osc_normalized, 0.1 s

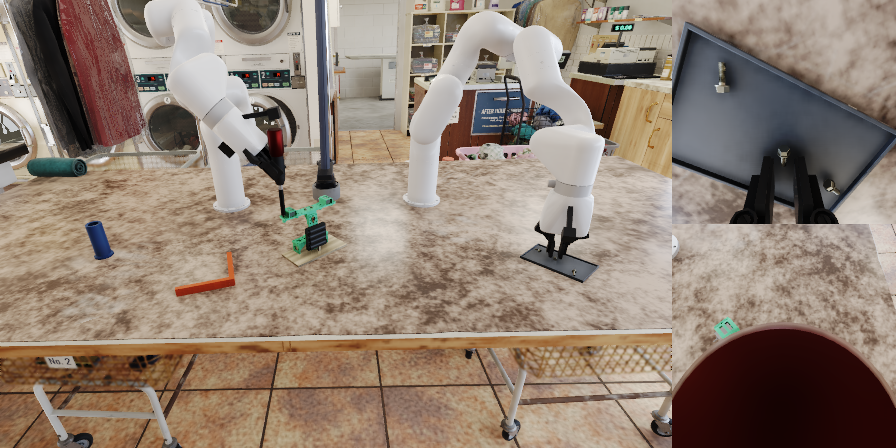R 419 -104 253, 2 66 -75, 100 -4 0, 29. L 448 592 31, 0 0 -100, -40 -92 0, 14. Camera 1271 55 525, -89 -2 -45, 0 100 -3

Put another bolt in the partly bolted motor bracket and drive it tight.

[0.000, 0.000, 0.000, 0.000, 0.000, 0.000, 1.00, 0.000, 0.000, 0.000, 0.000, 0.000, 0.000, 0.68]
